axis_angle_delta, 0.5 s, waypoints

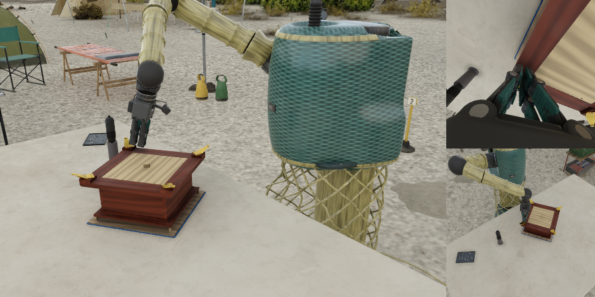R 684 -3 175, 24 -9 -97, 40 92 1, 6. Base. Camera 788 1321 661, -27 -89 -37, -96 30 -1

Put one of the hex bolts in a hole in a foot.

position: 0.1 -0.2 -0.4; gripper: 0.0
base: 0.0 0.0 0.0
